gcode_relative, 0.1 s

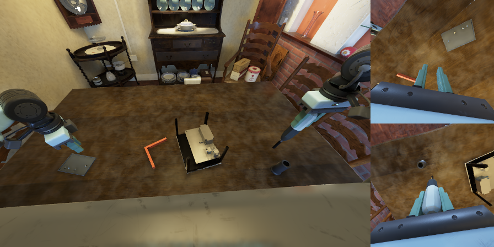R 393 -427 304, 0 0 -100, -2 100 0, 33. L 407 395 212, -1 0 -100, 79 62 -1, 24. Base. Camera 141 -5 634, 64 -4 -77, -6 -100 0

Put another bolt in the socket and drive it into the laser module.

T1 G91 G1 X0.0 Y0.0 Z0.0 A0.0 B0.0 C0.0 S22.5
T2 G91 G1 X1.4 Y17.7 Z-13.6 A0.2 B0.1 C6.8 S20.7
